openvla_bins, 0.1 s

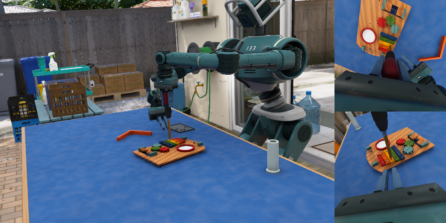R -8 75 1631, 30 71 -64, -95 14 -29, 12. L 1 -34 1521, 7 97 24, -68 -13 72, 34. Base. Camera 520, -7 -97 -23

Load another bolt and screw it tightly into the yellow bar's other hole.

128 128 128 128 128 128 29 128 129 128 128 128 128 1 128 128 128
